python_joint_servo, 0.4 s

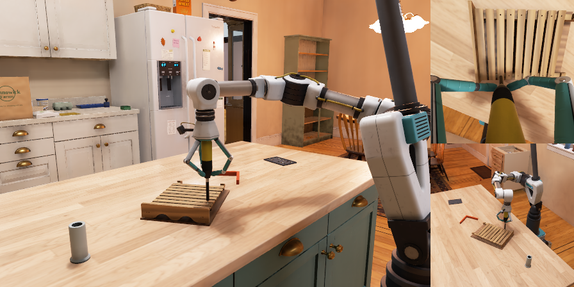R joints 122 -12 -98 57 -72 91 -23, 556 245 111, 1 -4 -100, 2 -100 4, 21, tips 0 -17 165, 15 8 165, -15 8 165. Torso joints 168. Base. Camera -190 951 446, 69 -69 -20, -71 -71 -1
arm.servo_j([2.123, -0.216, -1.705, 1.000, -1.251, 1.596, -0.398])
arm.gripper.move(0.021)
arm.move_thumb(0.000, -0.017, 0.165)
arm.move_index(0.015, 0.008, 0.165)
arm.move_middle(-0.015, 0.008, 0.165)
torso.move(0.168)
base.move(0.000, 0.000, 0.000)

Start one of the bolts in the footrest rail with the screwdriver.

arm.servo_j([2.120, -0.214, -1.706, 1.006, -1.253, 1.592, -0.394])
arm.gripper.move(0.006)
arm.move_thumb(0.000, 0.004, 0.152)
arm.move_index(-0.006, -0.005, 0.149)
arm.move_middle(0.011, -0.009, 0.145)
